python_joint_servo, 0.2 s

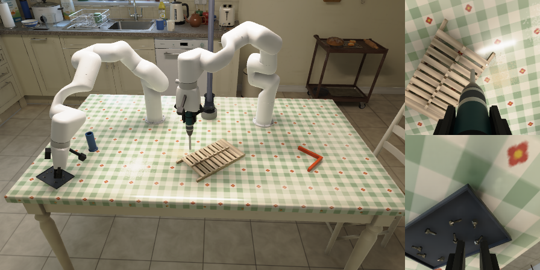R joints -42 38 15 99 -36 33 -119, 609 -660 53, 13 -28 -95, 90 44 0, 15. L joints 33 20 16 86 -6 75 34, 461 -83 262, 0 1 -100, -27 -96 -1, 34. Camera 1507 12 891, -82 -3 -57, -4 100 1
right.servo_j([-0.734, 0.664, 0.261, 1.729, -0.629, 0.582, -2.070])
right.gripper.move(0.015)
left.servo_j([0.578, 0.356, 0.278, 1.496, -0.103, 1.302, 0.595])
left.gripper.move(0.034)

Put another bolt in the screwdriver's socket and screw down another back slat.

right.servo_j([-0.716, 0.660, 0.243, 1.745, -0.654, 0.557, -2.037])
right.gripper.move(0.018)
left.servo_j([0.578, 0.356, 0.278, 1.494, -0.103, 1.305, 0.595])
left.gripper.move(0.000)
